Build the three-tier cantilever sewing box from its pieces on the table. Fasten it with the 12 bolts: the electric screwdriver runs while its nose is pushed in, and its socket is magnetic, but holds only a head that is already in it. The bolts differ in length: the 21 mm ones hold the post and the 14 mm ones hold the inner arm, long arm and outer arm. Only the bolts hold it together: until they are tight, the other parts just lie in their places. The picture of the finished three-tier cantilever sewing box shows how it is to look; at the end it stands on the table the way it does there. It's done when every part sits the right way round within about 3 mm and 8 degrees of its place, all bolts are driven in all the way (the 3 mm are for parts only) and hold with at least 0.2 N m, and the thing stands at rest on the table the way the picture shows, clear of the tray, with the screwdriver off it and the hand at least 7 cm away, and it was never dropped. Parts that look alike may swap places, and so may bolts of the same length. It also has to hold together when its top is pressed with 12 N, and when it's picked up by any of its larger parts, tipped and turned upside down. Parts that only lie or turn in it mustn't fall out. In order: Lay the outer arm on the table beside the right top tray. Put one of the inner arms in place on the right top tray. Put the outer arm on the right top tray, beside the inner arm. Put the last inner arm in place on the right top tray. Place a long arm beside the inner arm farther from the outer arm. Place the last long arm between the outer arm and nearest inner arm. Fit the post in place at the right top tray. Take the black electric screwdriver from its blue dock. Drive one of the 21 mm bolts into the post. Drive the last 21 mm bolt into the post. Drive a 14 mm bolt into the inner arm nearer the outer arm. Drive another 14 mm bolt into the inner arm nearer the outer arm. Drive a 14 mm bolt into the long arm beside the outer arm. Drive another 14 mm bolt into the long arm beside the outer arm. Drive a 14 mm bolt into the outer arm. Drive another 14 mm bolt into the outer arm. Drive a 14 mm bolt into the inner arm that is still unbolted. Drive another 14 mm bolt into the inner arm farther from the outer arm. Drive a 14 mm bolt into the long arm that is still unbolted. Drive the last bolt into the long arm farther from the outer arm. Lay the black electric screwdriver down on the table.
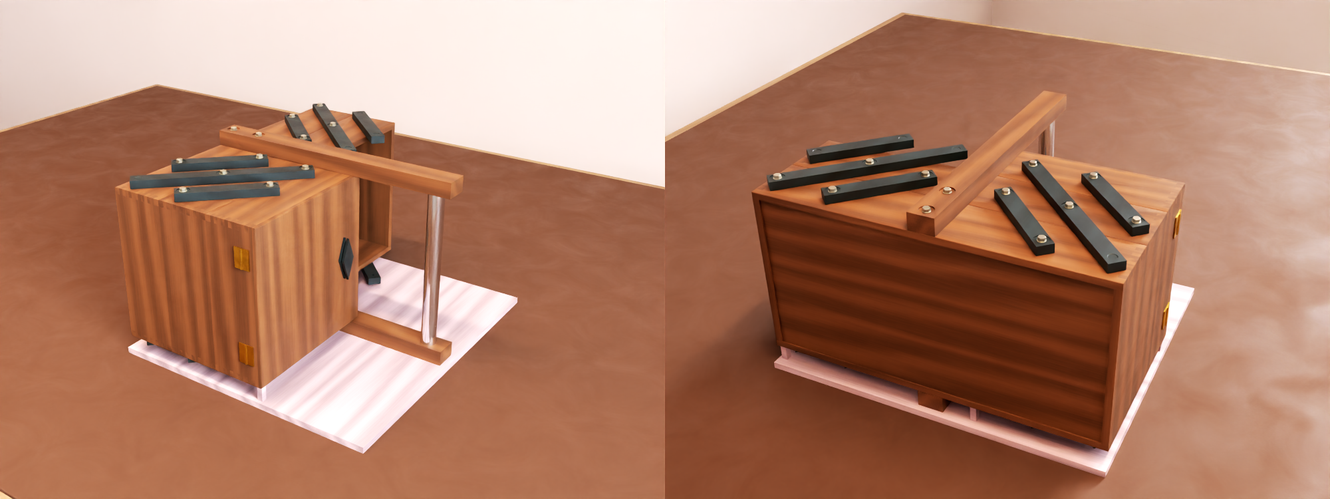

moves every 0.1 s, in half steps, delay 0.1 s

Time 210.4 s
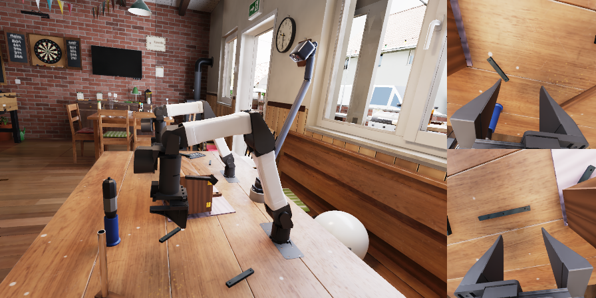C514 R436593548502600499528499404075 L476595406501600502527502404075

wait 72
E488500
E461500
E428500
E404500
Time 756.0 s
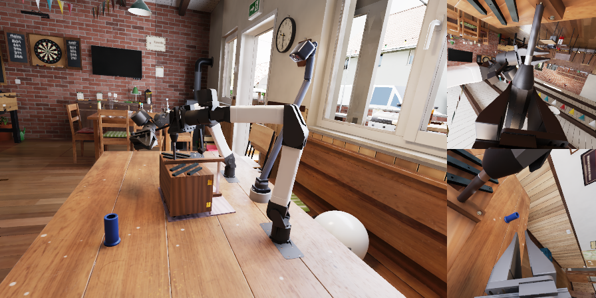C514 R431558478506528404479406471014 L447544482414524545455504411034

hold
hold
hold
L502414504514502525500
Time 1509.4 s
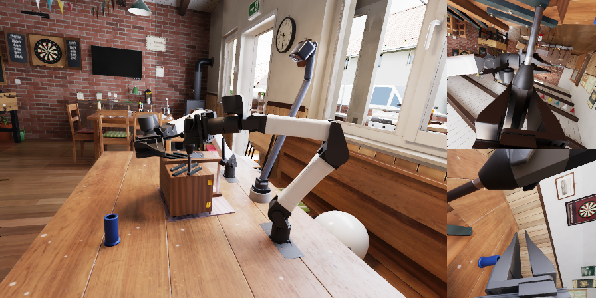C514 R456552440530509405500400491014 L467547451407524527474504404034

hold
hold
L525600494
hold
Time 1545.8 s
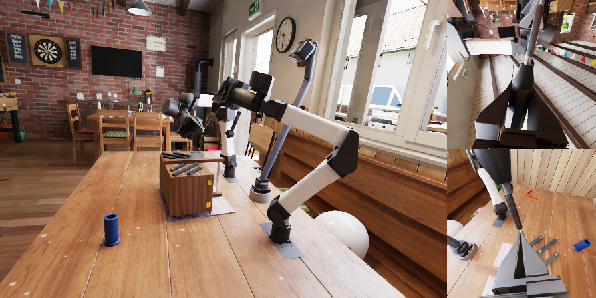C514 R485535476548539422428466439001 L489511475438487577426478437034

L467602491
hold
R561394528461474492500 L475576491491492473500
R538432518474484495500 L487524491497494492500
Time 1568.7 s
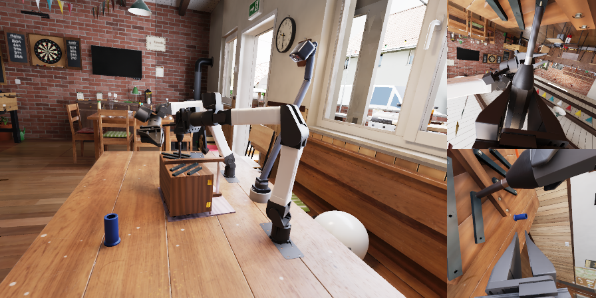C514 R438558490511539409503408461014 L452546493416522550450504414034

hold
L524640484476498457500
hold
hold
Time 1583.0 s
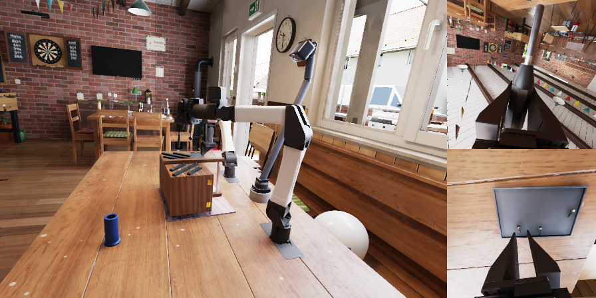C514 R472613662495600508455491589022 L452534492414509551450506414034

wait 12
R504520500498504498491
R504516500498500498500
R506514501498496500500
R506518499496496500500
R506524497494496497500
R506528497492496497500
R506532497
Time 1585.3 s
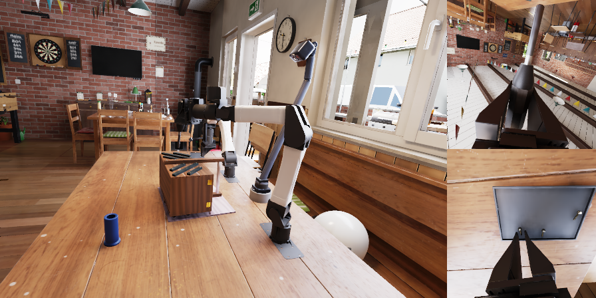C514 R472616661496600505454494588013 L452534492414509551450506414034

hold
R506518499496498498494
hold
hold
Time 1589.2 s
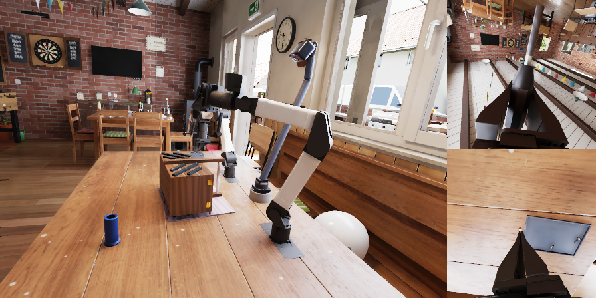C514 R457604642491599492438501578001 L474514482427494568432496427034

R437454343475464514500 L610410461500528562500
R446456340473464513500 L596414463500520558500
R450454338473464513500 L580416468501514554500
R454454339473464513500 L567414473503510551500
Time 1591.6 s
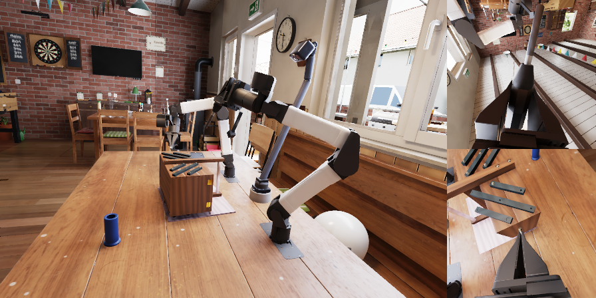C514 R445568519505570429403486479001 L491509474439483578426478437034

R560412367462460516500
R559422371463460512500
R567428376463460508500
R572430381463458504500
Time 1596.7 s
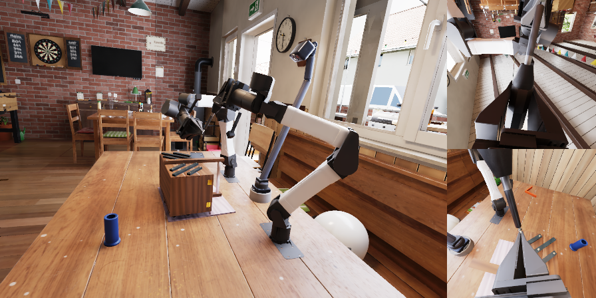C514 R485538476547542423431462438001 L489510474438484577426479436034

R518468506 L493468491
R518468506488492497500 L493470493
hold
hold
R516468506
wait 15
R508476505492498495500 L501456492506496517500
R496490504501504494500 L513438491508498525500
R492494503503506492500 L517430492509498527500
R490494501505506492500
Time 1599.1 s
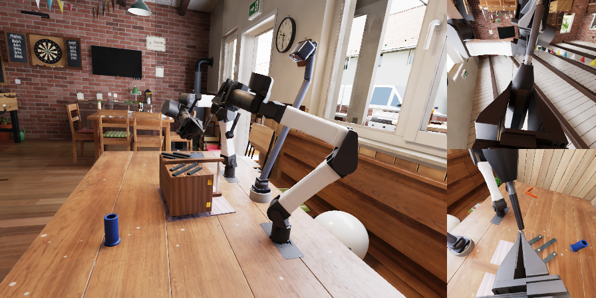C514 R485537477547542423431463438001 L489510474438484577426479436034

R496490502503504492500 L515436493508498525500
R500484502499502494500 L509446493506496521500
R504478502497500494500 L505452492506496519500
R506474503495500493500 L503458492504496517500
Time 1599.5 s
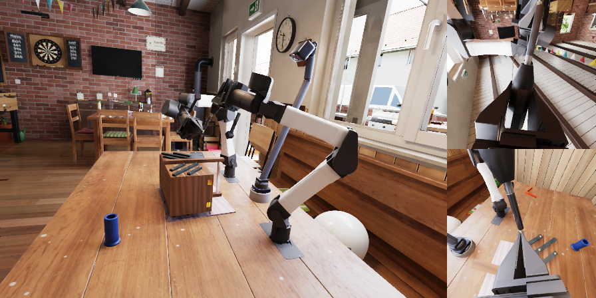C514 R484537476547542422430465438001 L489510474438484577426479436034

R508474503492498495500 L501460492
hold
R508474505492498495500
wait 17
R510474503495498493500 L501462492505496515500
R514474499497500492500 L499464494
R518470498497498490500 L497468494505496513500
R526462501491494491500 L497472494503496510500
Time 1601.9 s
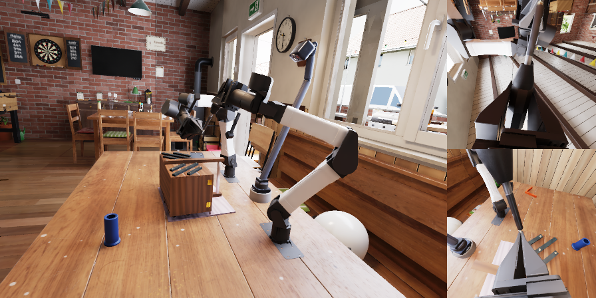C514 R485537476547542423429467438001 L489510474438485577426479436034

R524460502487492493500 L495476493
R516462504488496495500 L493480493503496508500
R512464505490498495500 L493484493
R510462505 L491488493501496506500
R511458507486496495500
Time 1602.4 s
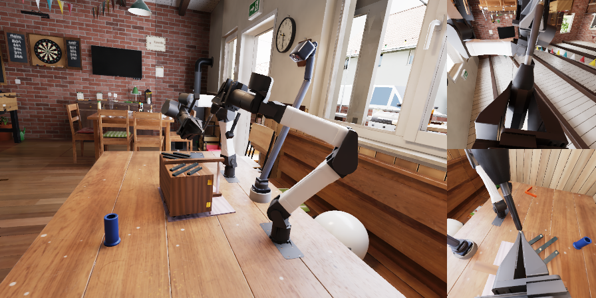C514 R485537476548542423428468439001 L489511474438485577426479436034

R517452510480492498500 L490488495502496504500
R521448512476488500500 L490488495
hold
R521452512478490500500
R515458510484494498500
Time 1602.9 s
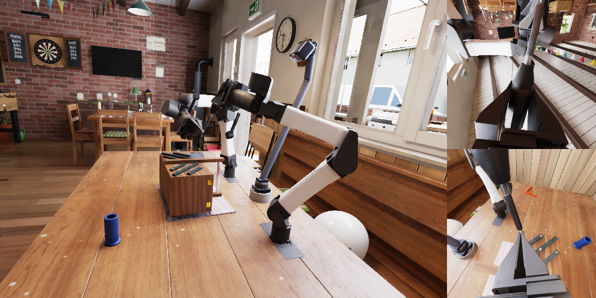C514 R484537476547542422428468439001 L489511474438485577426479436034

R511462507488496499500
hold
R511458507486496499500
R517452510480492500500
R519448512476488502500
R521448514474488501500
R519452514478490502500
R513458511484494500500
R511462509488496499500
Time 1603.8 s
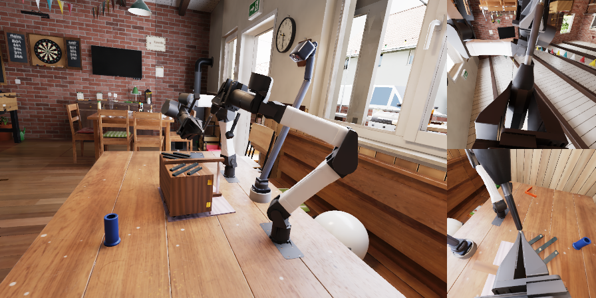C514 R485536476547541422429466439001 L488512475438487577426479437034

R516462506488496497500
R522458504486494497500
R527452507482490496500
R529448509478488496500
R529448509
R527450507480488496500
R526456505486492495500
R520460506488494495500
R515462508488496499500
R511462509486496501500
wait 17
R521452510482492500500 L486500495500494502500
R533436511476488498500 L480522494497494494500
R543420514470484495500 L475544493493492485500
R552404519465480492500 L470566495492492477500
R562390522459476492500 L464584494489492471500
R570378527455472489500 L465598492487490467500
R572374527453470489500 L465602492487490465500
R571374529 L465602490
hold
L467600491
R556398524463476492500 L475568491492492475500
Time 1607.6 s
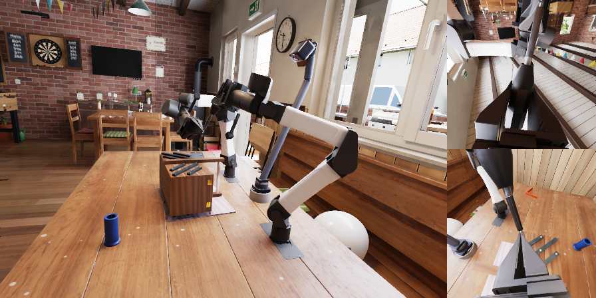C514 R485536476548540422429466439001 L488513475438487577425479437034

R535434516476486496500 L489518491499494494500
R517464510488494501500 L503478490503494508500
R506486505496500502500 L513446491506496521500
R498500504502504504500 L515432491508496525500
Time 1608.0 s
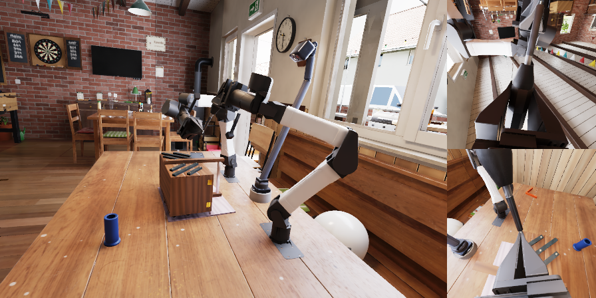C514 R485537476548541423429467438000 L489511474438485577426479436034

R492508501505506507500 L511430489507496527500
R490510501507506507500 L509428487507494529500
R490512501507506509500 L510428485
hold
hold
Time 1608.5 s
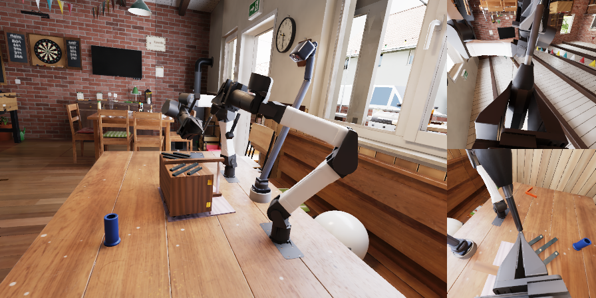C514 R484537476547542423429467438000 L489511474438485577426479436034

hold
hold
hold
hold
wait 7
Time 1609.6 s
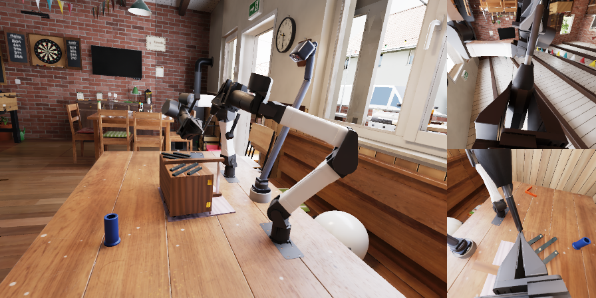C514 R484538476547543423429467438000 L489511474438485577426479436034

hold
hold
hold
hold
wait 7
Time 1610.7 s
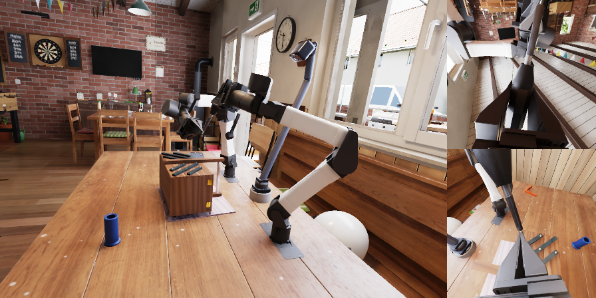C514 R484538476546543423429467438000 L489511474438485577426479436034

hold
hold
hold
hold
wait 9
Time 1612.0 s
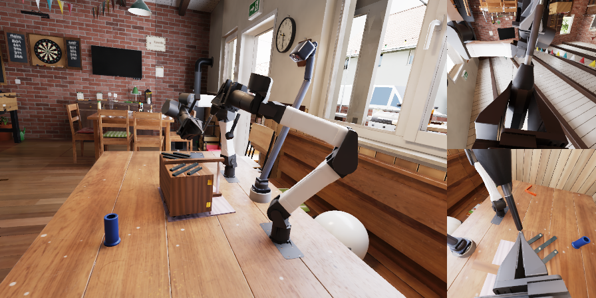C514 R484538476546544423429466438000 L489511474438485577426479436034

hold
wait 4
R498502502502502502514
hold
hold
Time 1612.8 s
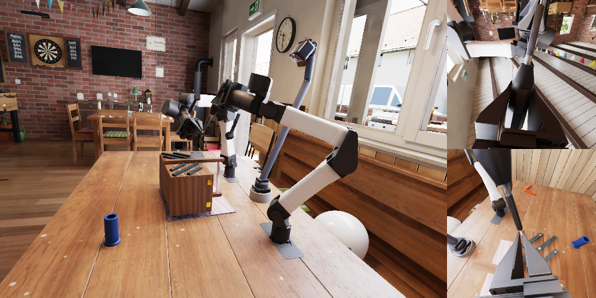C514 R484538476546544423429466438014 L489511474438485577426479436034

hold
R497496508500500502500
R498484518496496498500
R495476528492494497500
R488470537
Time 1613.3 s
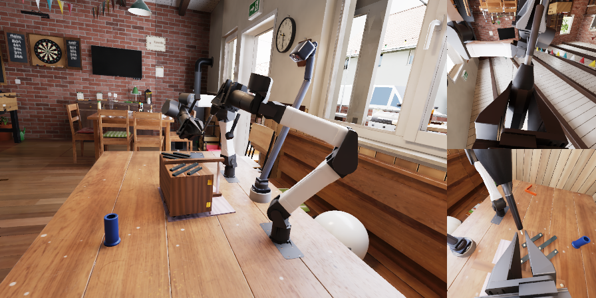C514 R484538477546544423429466438014 L489511474438485577426479436034

R476468540490494499500
R460478540492498501500
R434502536493504505500 L503428490510494523500
R400540532497512514500 L484434496513490513500
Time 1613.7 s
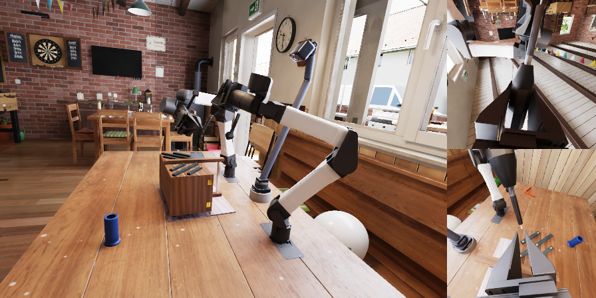C514 R479534482545542421429463440014 L489511474438485577426479436034

R377568528496518520500 L455440508514484503500
R361580524493522527500 L421450522515480491500
R357582524488524535500 L394456534514476485500
R357584526488524541500 L381462540514474483500
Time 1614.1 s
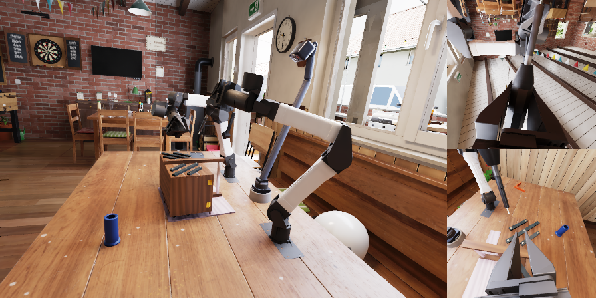C514 R462541487533543416426456448014 L480513478434491574427486433034

R359582526486524543500 L375468544514470483500
R359578528487524547500 L375468546514468485500
R362576530487524549500 L376470550513468489500
R366576535489524549500 L376468554513466493500
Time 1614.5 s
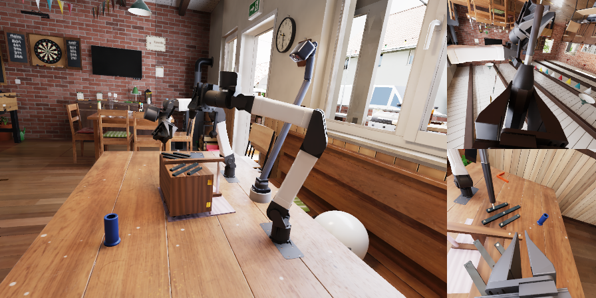C514 R445550492516542411429442460014 L462520486426505567433497426034

R369576539489524549500 L374464554514466501500
R373576544491522549500 L374454556519466510500
R381574544493522546500 L382450553520468516500
R393568542494520542500 L399450546522474520500
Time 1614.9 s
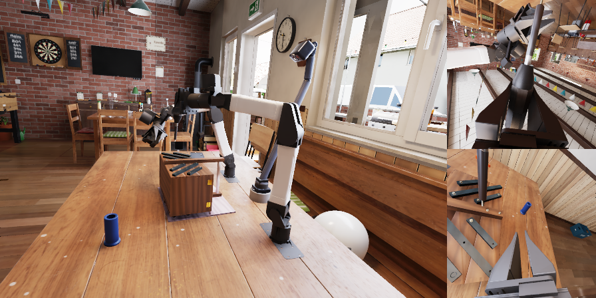C514 R430558498499539408437428471014 L445527495419514556443502418034

R410560537496516536500 L426444535
R429552529497514530500 L464430519
R443544522500510524500 L491416505
R458540518500508516500 L502406502
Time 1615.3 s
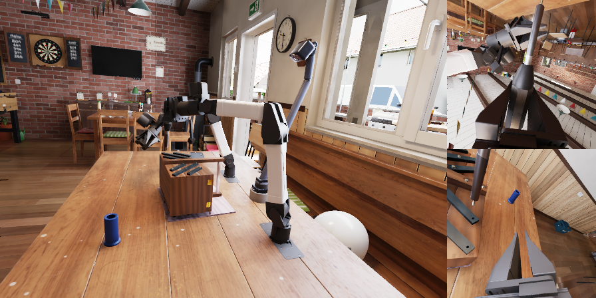C514 R420563503488535407445420477014 L437535499415517551449503414034

R467536513 L506412501
L510412497
R481532506504504504500
hold
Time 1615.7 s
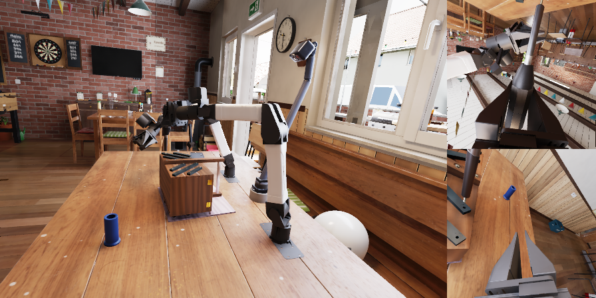C514 R417564504485534407448417478014 L437540499415518550449503414034

L510370497525498535500
R489528505 L510372497
hold
hold
hold
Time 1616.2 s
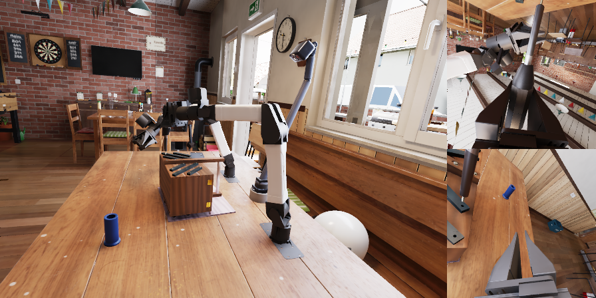C514 R417564504484534407449417478014 L436539499415517550450503414034

hold
hold
hold
hold
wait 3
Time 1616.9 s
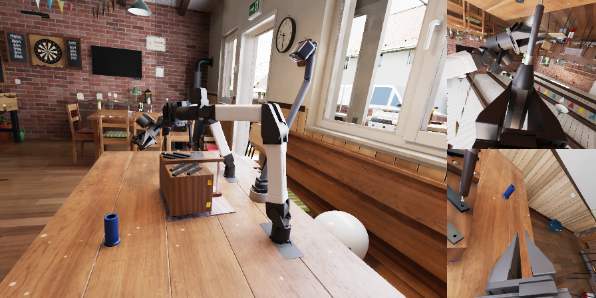C514 R417564504484534407449417478014 L436539499415517550450503414034

hold
hold
hold
hold
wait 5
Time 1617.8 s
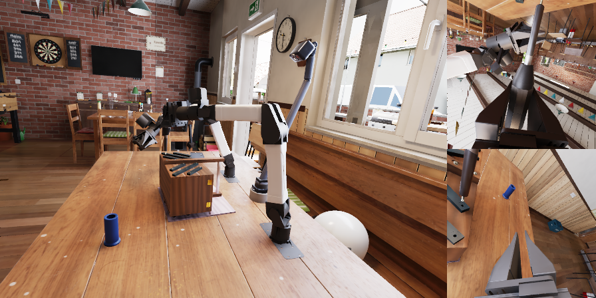C514 R417564504484534407449417478014 L436539499415517550450503414034

hold
hold
hold
hold
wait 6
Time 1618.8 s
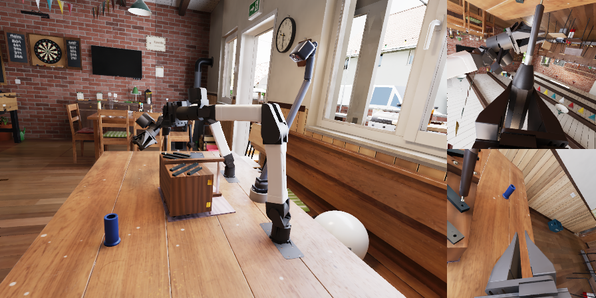C514 R417564504484534407449417478014 L436539499415517550450503414034

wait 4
R491526505
hold
hold
hold
